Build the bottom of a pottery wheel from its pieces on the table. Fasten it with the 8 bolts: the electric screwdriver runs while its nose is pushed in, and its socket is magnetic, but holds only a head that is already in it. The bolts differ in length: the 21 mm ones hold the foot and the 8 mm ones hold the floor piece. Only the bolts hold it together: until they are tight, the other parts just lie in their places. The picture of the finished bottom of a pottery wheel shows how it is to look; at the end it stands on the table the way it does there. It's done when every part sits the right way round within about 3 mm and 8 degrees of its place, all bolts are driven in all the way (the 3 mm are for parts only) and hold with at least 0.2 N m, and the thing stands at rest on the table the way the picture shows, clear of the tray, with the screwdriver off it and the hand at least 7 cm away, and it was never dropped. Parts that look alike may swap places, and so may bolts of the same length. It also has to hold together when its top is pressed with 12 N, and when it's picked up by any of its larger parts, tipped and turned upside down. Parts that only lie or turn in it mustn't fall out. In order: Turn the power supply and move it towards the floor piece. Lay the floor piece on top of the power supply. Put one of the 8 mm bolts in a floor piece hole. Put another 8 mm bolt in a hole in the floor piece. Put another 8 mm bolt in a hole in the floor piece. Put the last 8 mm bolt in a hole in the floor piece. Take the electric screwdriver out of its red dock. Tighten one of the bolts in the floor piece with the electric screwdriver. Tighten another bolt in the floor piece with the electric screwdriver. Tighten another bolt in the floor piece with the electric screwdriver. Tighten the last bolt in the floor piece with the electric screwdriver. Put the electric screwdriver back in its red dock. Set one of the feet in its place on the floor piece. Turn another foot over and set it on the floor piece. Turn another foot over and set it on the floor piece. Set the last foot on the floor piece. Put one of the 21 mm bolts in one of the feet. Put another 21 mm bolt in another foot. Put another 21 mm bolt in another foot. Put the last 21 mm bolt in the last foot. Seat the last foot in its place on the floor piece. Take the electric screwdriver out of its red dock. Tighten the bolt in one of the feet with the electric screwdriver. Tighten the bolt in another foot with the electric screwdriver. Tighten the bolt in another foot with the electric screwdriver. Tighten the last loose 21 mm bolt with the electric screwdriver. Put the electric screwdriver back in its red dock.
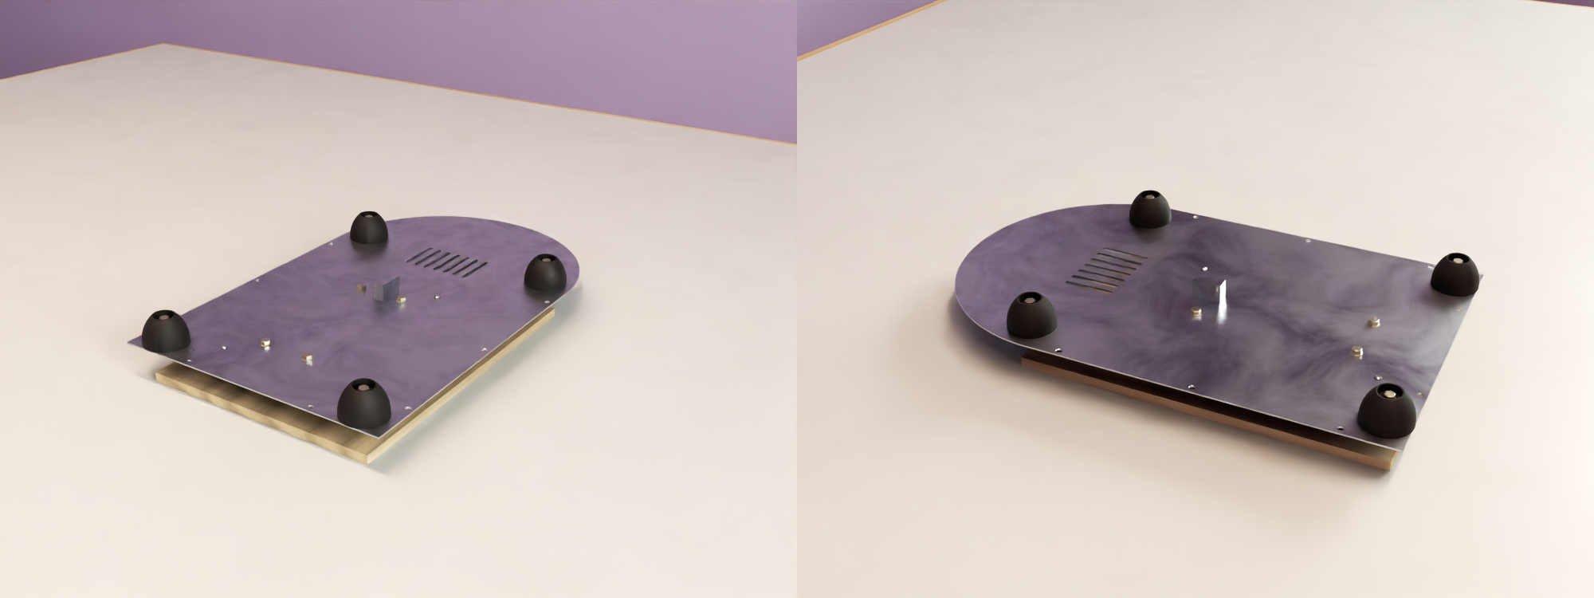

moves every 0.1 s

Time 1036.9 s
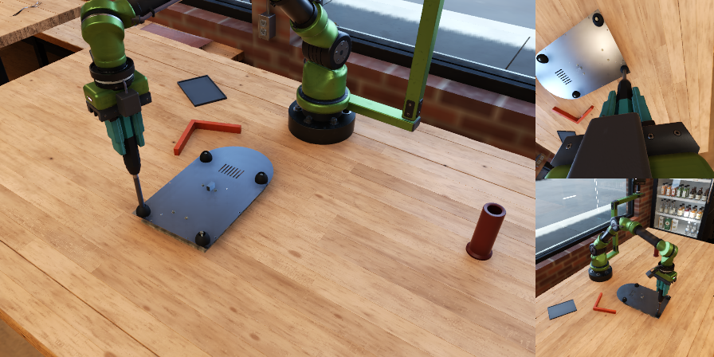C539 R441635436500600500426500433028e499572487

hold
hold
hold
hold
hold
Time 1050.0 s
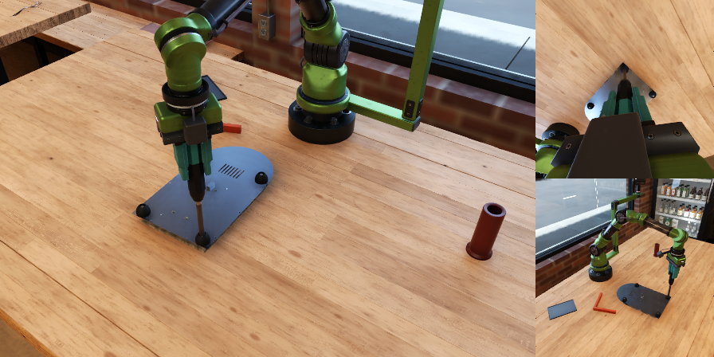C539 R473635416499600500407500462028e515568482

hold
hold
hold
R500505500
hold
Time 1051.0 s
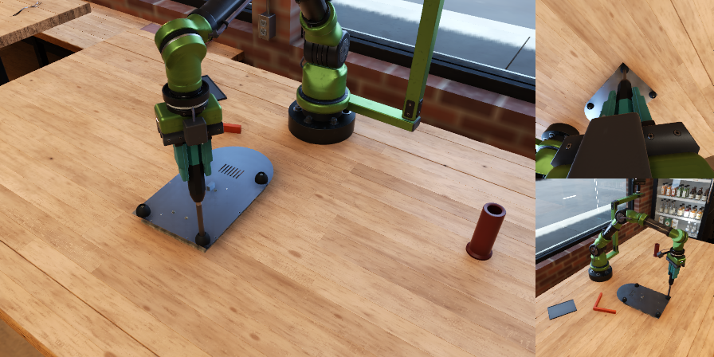C539 R473635416499600500407499462028e515568482

R500505500
hold
hold
hold
hold
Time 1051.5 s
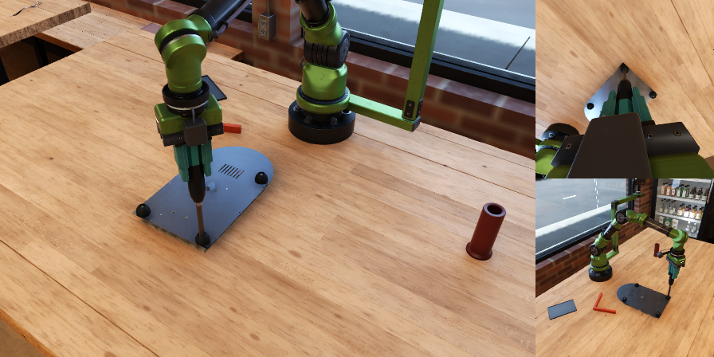C539 R473636416499600500407500462028e515568482

hold
hold
hold
hold
hold
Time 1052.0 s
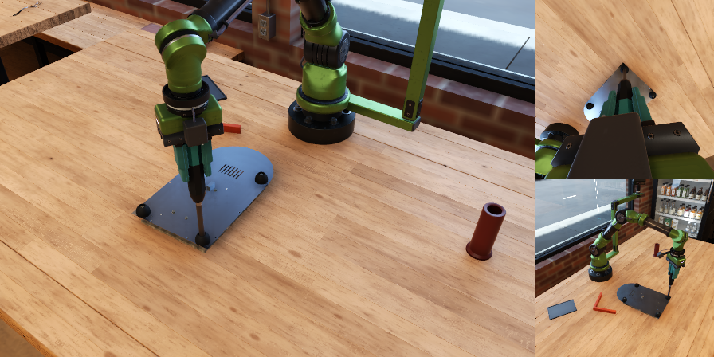C539 R473636416499600500408499461028e515568482

hold
hold
hold
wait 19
R500501501
R500491501
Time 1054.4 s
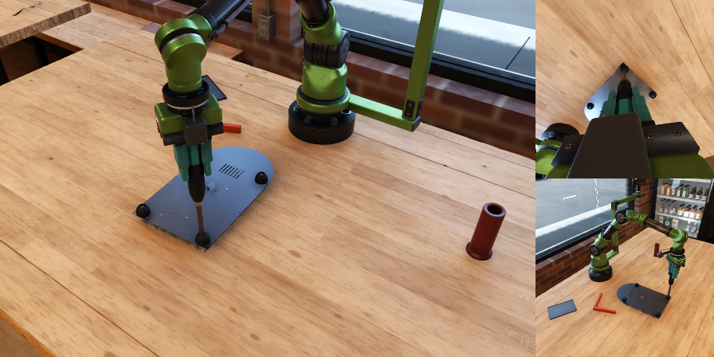C539 R473635416499600500408499462028e515568482

R503481500
R516471500
R530470500500499500500
R542474499
R548479500
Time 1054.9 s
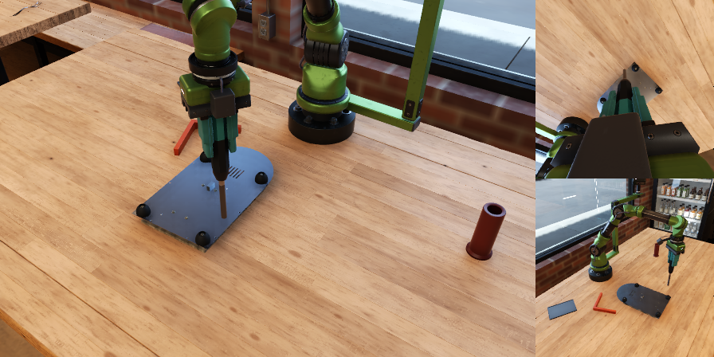C539 R487622416499600500408499461028e520563486

R551482500500499500500
R551484500
R551486500501499499500
R551488500501499499500
R551489501500499500500
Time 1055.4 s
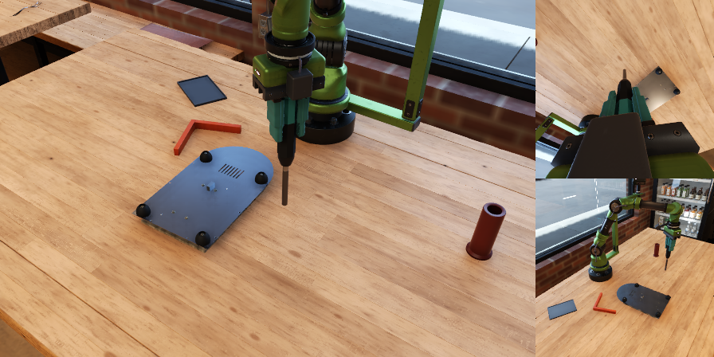C539 R514615416499600501408500460028e530559492

R552490501500498500500
R553491500
R552492500
R553493500499499499500
R553493501
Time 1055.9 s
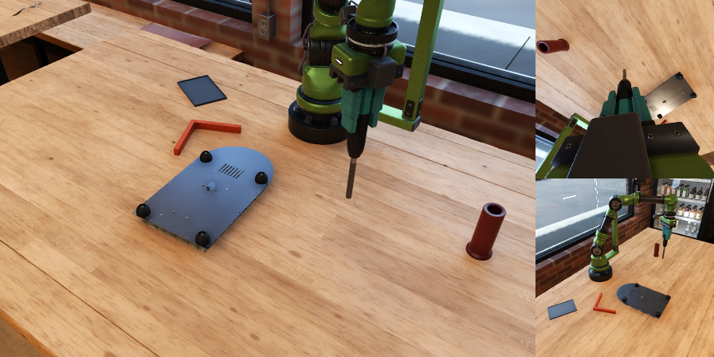C539 R542611416500600500409500458028e537557494

R553494501500499500500
R552496501500499500500
R552498500
R552499500500499500500
R553500500500498500500
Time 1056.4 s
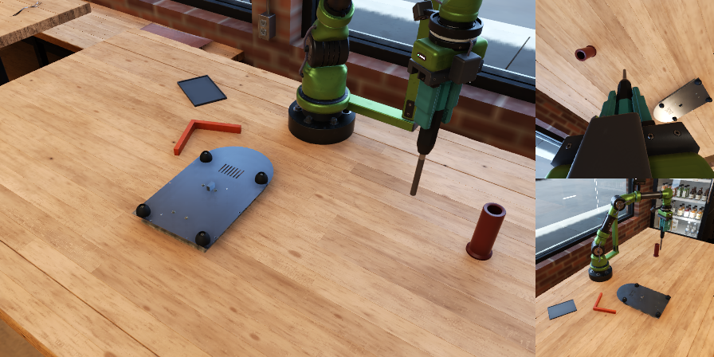C539 R570610417499600500410499456028e545559491

R553502500
R552504500
R551505500500499499500e517514482
R551507500e515517479
R545510499e513518479
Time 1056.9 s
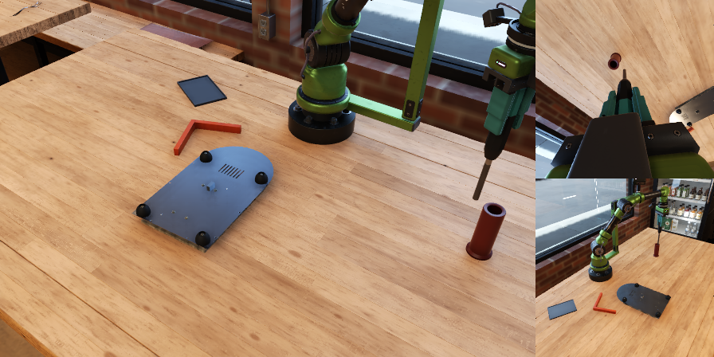C539 R598613417500600501411500455028e554566482

R533517500500499500500
R519524499
R507530499e496502495
R501533500
R499536500
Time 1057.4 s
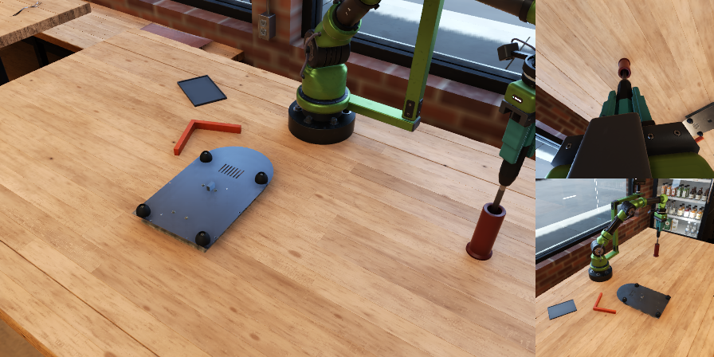C539 R605628417500600500411500454028e556570477

R500537500
R499534500
R499528501
R500518501
R500509500
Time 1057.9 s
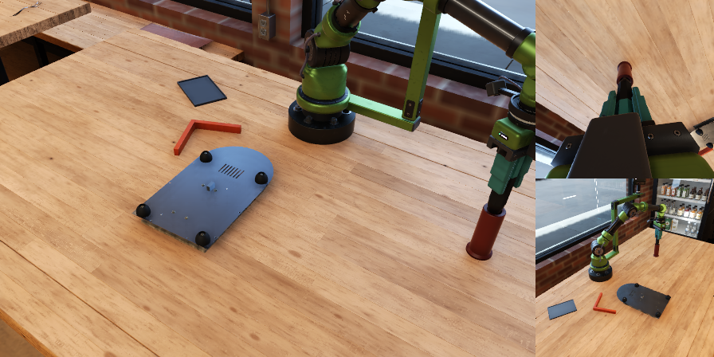C539 R605642417500600500411500454028e555572475

R500504499
R500503500
hold
hold
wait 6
R499501501500500500518
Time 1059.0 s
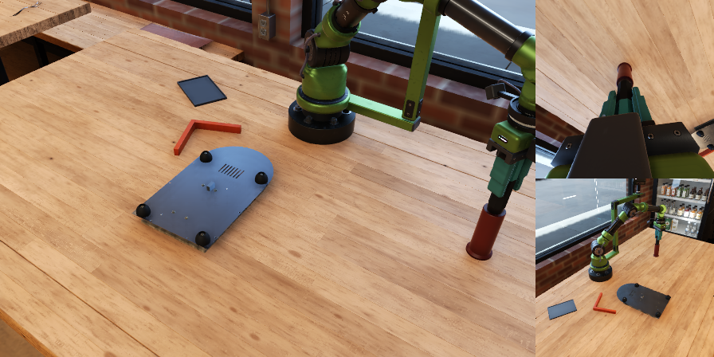C539 R605643416500600500411500454028e555572474

hold
hold
hold
hold
hold
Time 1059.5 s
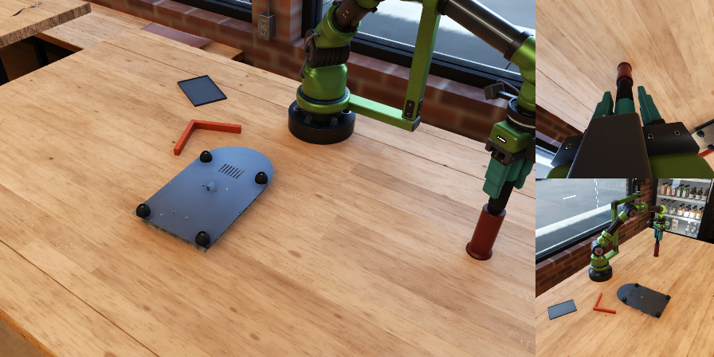C539 R605644417500600500411500454046e554572475

hold
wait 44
R500497500500500500514
R500488500
R500476499
R500464500
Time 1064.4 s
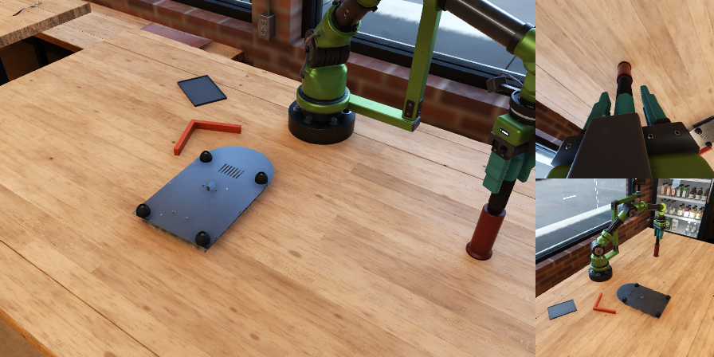C539 R605639417500600500411500454060e555571475

R501456500
R501455501
R500460501
R499469500
R500479500
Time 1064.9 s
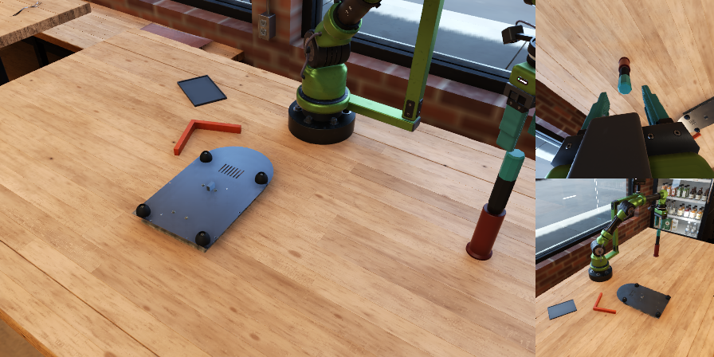C539 R605617417500600500411500454060e557570478

R500490500
hold
hold
hold
hold
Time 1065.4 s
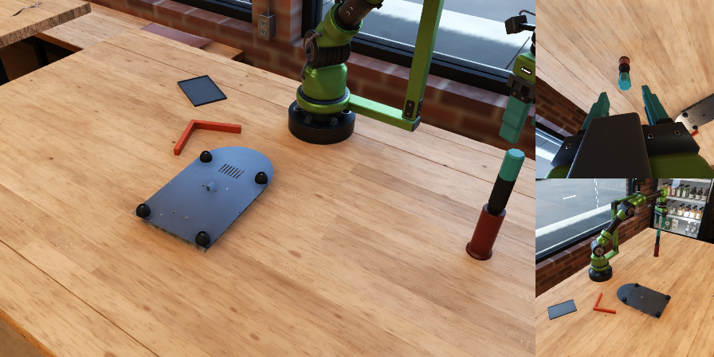C539 R605615417500600500411500454060e558570478

hold
hold
hold
hold
hold
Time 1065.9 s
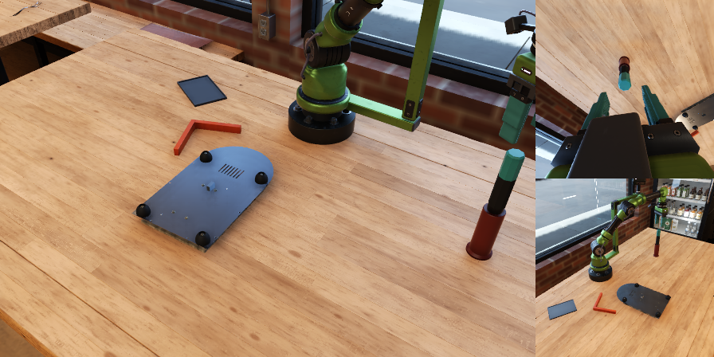C539 R605615417500600500411500454060e558570478

done
